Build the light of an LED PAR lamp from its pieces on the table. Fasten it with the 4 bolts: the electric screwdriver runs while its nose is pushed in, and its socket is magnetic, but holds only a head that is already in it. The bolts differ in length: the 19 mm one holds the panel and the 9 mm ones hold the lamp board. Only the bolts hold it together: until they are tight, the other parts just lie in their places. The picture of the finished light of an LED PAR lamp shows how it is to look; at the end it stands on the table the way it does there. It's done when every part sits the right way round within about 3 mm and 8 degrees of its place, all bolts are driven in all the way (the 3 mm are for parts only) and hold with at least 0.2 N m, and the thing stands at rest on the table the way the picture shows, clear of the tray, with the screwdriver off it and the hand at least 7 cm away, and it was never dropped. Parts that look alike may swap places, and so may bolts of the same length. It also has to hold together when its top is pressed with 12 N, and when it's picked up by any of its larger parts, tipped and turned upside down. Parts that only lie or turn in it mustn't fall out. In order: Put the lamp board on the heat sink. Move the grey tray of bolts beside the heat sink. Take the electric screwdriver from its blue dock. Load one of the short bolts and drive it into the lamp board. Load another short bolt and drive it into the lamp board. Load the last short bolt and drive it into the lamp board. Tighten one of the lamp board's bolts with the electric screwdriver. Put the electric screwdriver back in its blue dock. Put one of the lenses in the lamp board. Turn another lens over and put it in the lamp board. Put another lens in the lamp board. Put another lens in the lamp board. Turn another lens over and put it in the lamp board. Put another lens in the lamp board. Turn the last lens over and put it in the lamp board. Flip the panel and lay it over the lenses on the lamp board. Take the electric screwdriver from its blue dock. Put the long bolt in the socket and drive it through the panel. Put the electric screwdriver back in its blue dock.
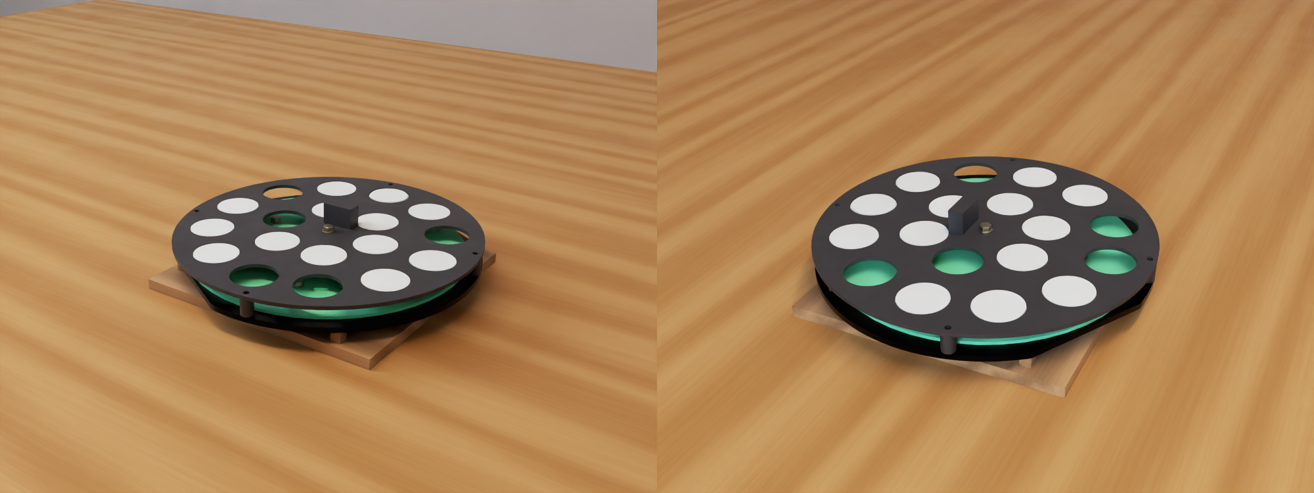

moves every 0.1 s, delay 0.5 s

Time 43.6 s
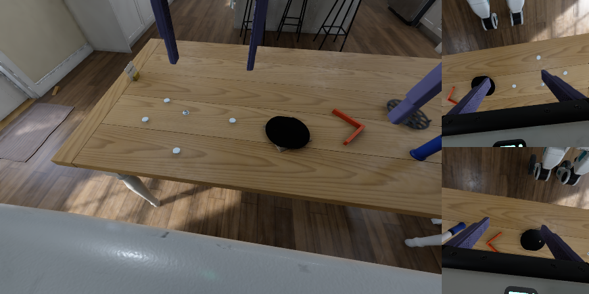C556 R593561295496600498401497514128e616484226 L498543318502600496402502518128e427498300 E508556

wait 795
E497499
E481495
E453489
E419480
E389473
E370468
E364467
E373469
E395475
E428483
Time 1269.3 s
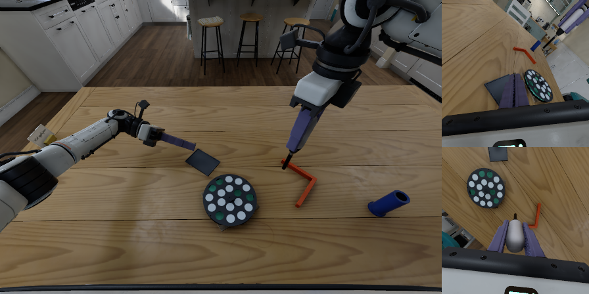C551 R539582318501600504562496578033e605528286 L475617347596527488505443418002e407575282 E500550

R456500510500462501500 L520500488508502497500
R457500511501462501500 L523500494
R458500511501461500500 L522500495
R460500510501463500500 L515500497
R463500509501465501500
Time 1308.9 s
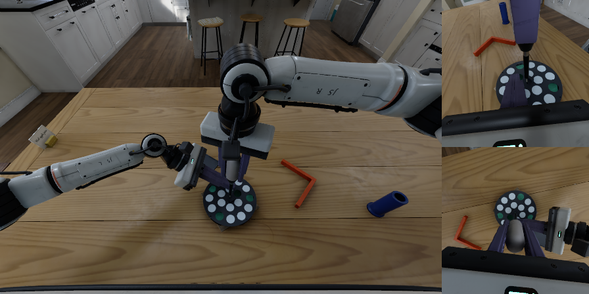C550 R505600301496600499406496533033e582538298 L511623313583554487482504402000e396576274 E500550

hold
hold
hold
hold
hold
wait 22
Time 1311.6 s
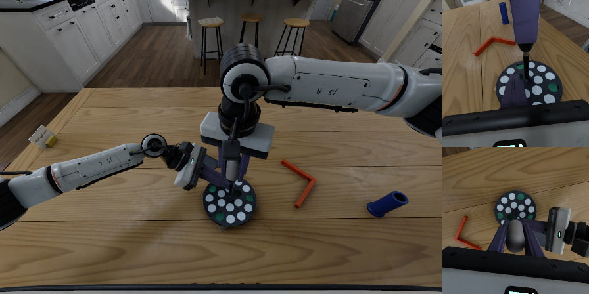C550 R505600301496600499406496533033e582538298 L511623313583554487482504402000e396576274 E500550

hold
hold
hold
hold
hold
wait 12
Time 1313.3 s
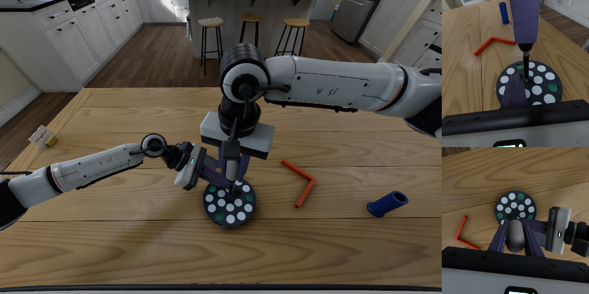C550 R505600301496600499406496533033e582538298 L511623313583554487482504402000e396576274 E500550

hold
hold
hold
hold
hold
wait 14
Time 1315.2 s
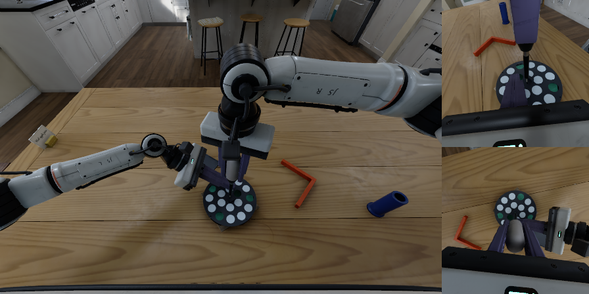C550 R505600301496600499406496533033e582538298 L511623313583554487482504402000e396576274 E500550

hold
hold
hold
hold
hold
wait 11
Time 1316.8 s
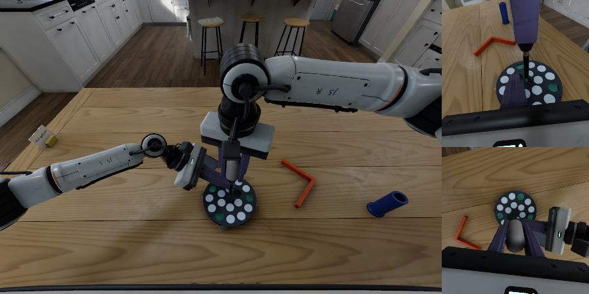C550 R505600301496600499406496533033e582538298 L511623313583554487482504402000e396576274 E500550

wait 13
R500501500
R500503500
R500503500
R500503499
R500502499
R500502500
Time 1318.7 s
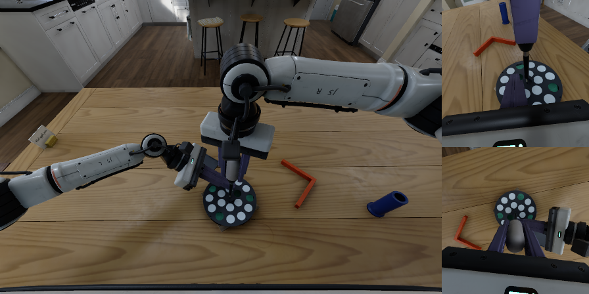C550 R505601301496600499406496533033e582538298 L511623313583554487482504402000e396576275 E500550

R500502500
R500502500
R500498500
hold
hold
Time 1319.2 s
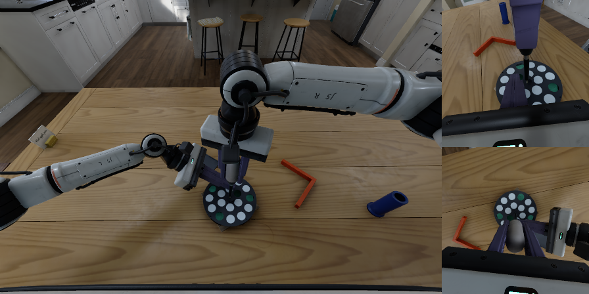C550 R505602301496600499406496533033e582539297 L511623313583554487482504402000e396576275 E500550

hold
hold
hold
hold
hold
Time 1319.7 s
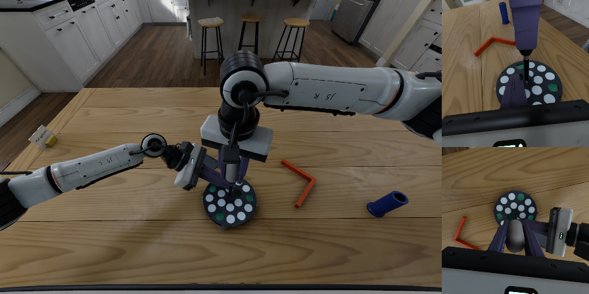C550 R505602301496600499406496533033e582539297 L511623313583554487482504402000e396576274 E500550

R500500500
hold
R499500500
R498500500
R500500499
hold
R502499500
R501499501
R500499501
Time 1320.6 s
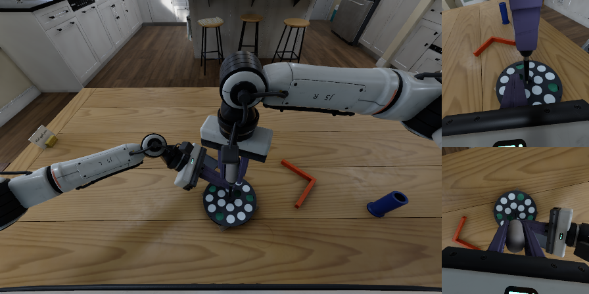C550 R505603301496600499406497533033e582539298 L511623313583554487482504402000e396576274 E500550

R499500501
R498499500
R499499499
hold
R501499500
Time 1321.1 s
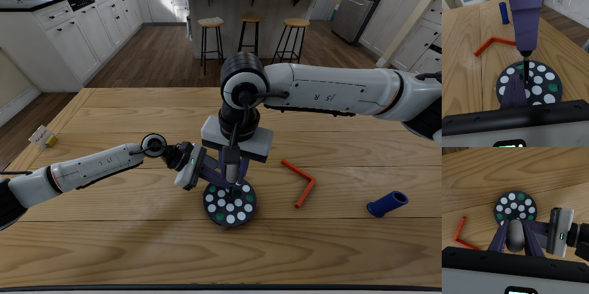C550 R505603301496600499406496533033e582540297 L511623313583554487482504402000e396576275 E500550

hold
hold
hold
hold
hold
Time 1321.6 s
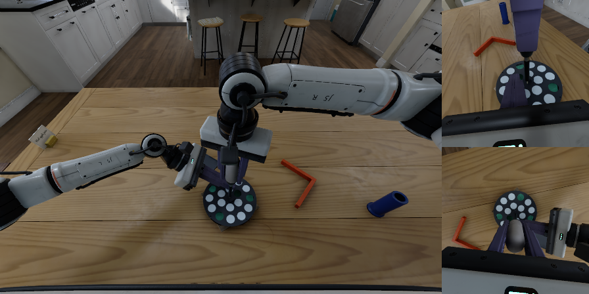C550 R505603301496600499406497533033e582540298 L511623313583554487482504402000e396576275 E500550

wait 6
R500501500
R500502500
R500502500
R500501500
R500502500
R500502500
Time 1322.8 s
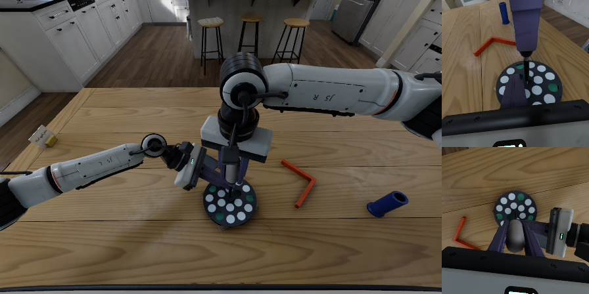C550 R505603301496600499406496533033e582540297 L511623313583554487482504402000e396576275 E500550

R500502500
R499501500
R499501500
R500501500
R500502500
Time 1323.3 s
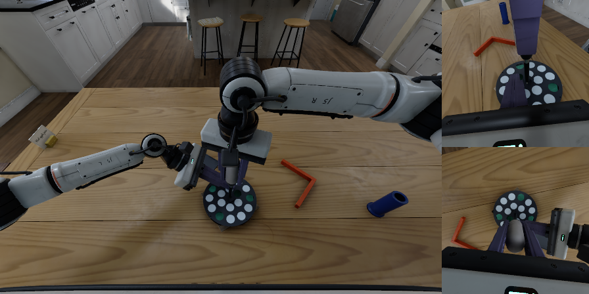C550 R505605301496600499406497533033e582541297 L511623313583554487482504402000e396576274 E500550

R500499500
hold
hold
hold
hold
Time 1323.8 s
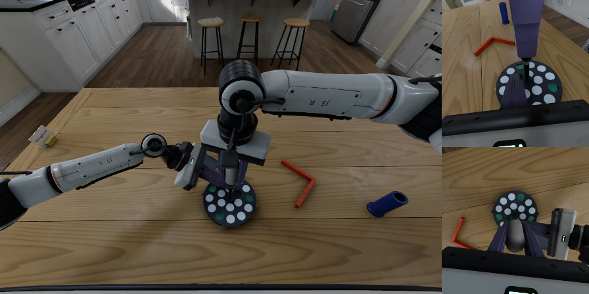C550 R505606301496600499406497533033e582541298 L511623313583554487482504402000e396576275 E500550

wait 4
R500500501
R500501501
R499501500
R499501499
R501501499
hold
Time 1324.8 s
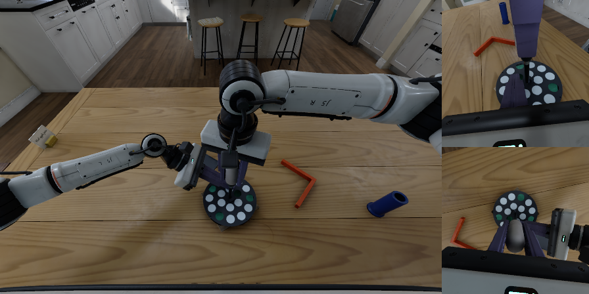C550 R505605301496600499406497533033e582541297 L511623313583554487482504402000e396576275 E500550

R502501501
R501501502
R499501502
hold
R499501499
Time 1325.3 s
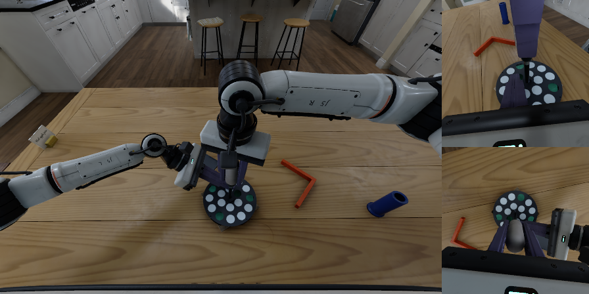C550 R505606301496600499406497533033e582541297 L511623313583554487482504402000e397576275 E500550

R500501499
R501501500
hold
hold
R500501501
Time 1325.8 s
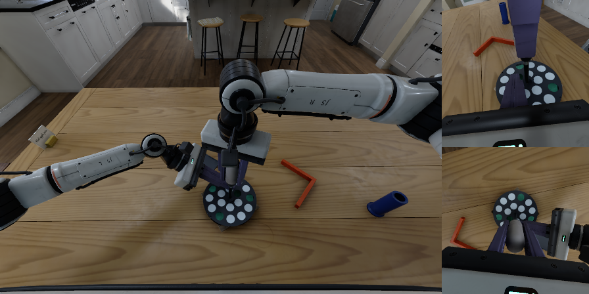C550 R505606301496600499406497533033e582541298 L511623313583554487482504402000e397576275 E500550

hold
R500501500
hold
hold
hold
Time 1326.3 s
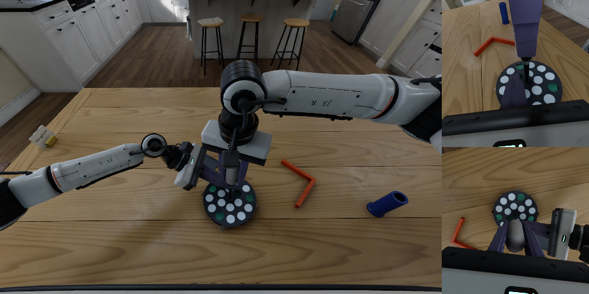C550 R505606301496600499406496533033e582541297 L511623313583554487482504402000e396576275 E500550

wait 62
L500501501
R500502500 L500503501
R500503500 L500505500
L500505500
R500503501 L500505500
R500504501 L500505500
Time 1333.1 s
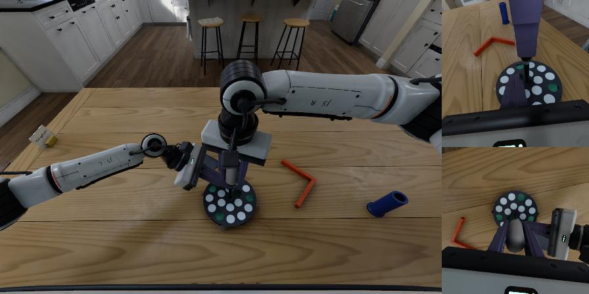C550 R505606301496600499406496533033e582541297 L511623313583554487482504402000e397576275 E500550

L499505500
R500504501 L499504500
L500504500
L500505500
R500504500
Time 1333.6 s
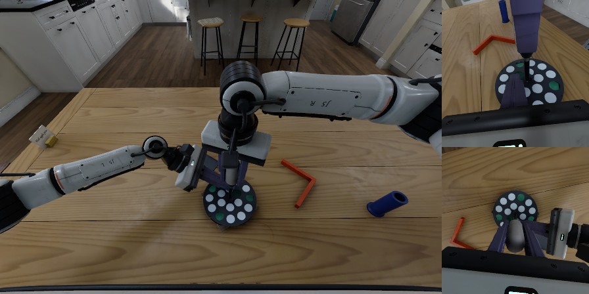C550 R505606301496600499406497533033e582541298 L511625313583554487482504402000e397577274 E500550

hold
hold
R500504501
hold
hold
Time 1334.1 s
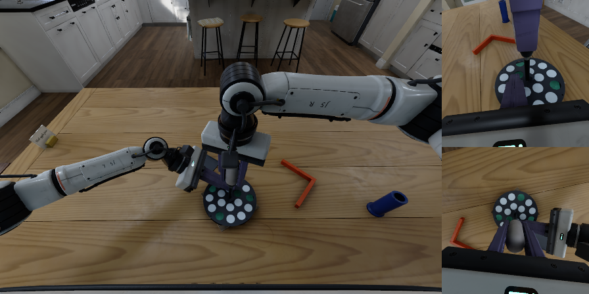C550 R505606301496600499406497533033e582542298 L511626313584554487482505402000e397578274 E500550

R501504501
hold
R501504501
hold
hold
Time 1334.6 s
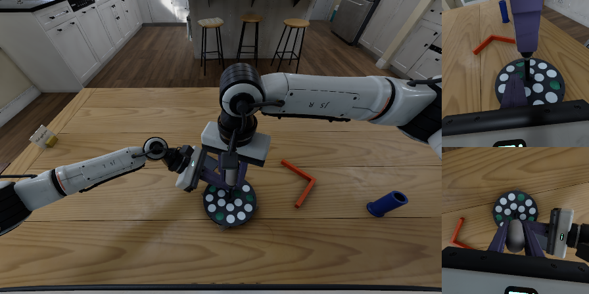C550 R505607301496600499406497533033e582542298 L511626313584553488482505402000e397578274 E500550

R500504501
hold
R500504501
hold
R500504501
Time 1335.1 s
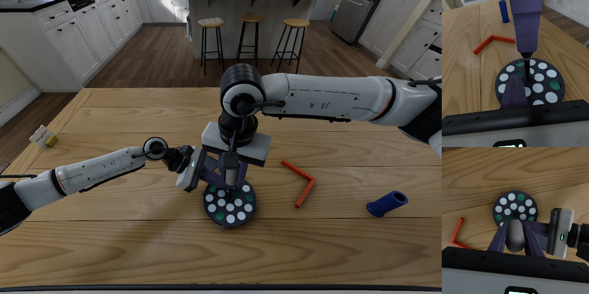C550 R505607301496600499406496533033e582542298 L511626313584553488482505402000e397578274 E500550

R500505501
hold
hold
R501505501
hold
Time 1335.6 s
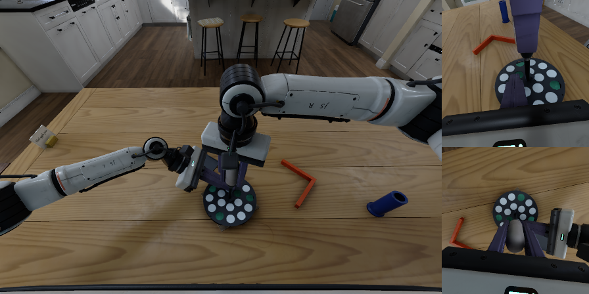C550 R505607301496600499405497533033e582542298 L511626313584553488482505402000e397578274 E500550

hold
R500505500
hold
hold
R501506501
